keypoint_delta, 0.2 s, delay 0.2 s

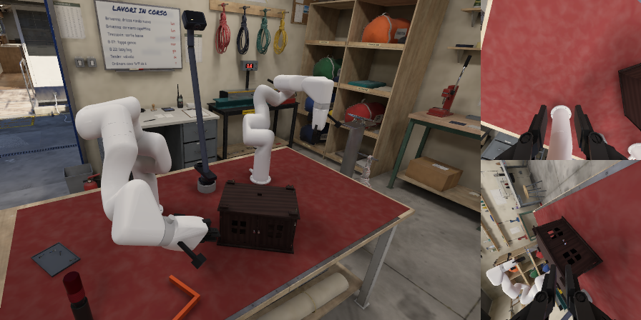R -64 541 614, 71 48 51, -54 84 -5, 13. L 408 432 1243, 0 100 0, -44 0 -90, 40. Camera 762, 2 42 91, 100 -5 0

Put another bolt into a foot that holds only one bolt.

R415482474484541485467523506 L500500500
